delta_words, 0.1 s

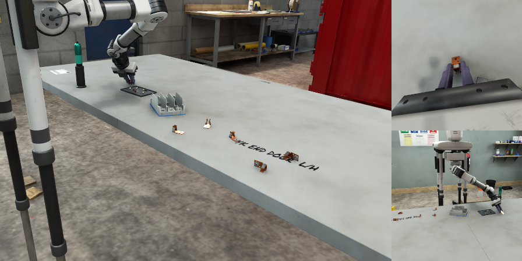R -308 429 1664, 16 78 60, 96 0 -27, 19. Base. Camera 1210, 2 38 92, 100 -4 0

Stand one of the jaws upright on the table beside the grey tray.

R up 3 tipaway 0 close 6 B500500500
